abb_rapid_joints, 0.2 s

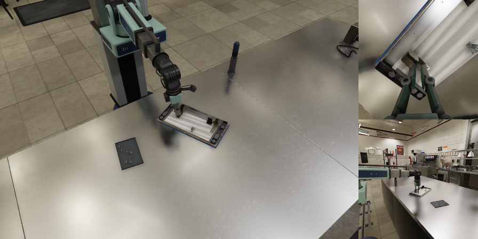R joints 6 86 75 75 6 -84 -79, 666 -40 800, 5 10 -99, 96 -29 2, 11. Torso joints 580. Base. Camera 1359 -471 1647, -56 36 -74, 55 84 -1
MoveAbsJ [6.0,85.9,74.6,74.6,6.2,-83.7,-79.5], vmax, fine, tool0;
g_MoveTo 10.5;
Set_torso [580.0];
Set_base [0.0,0.0,0.0];

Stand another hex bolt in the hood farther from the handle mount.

MoveAbsJ [6.2,86.7,73.9,73.9,6.2,-84.5,-79.6], vmax, fine, tool0;
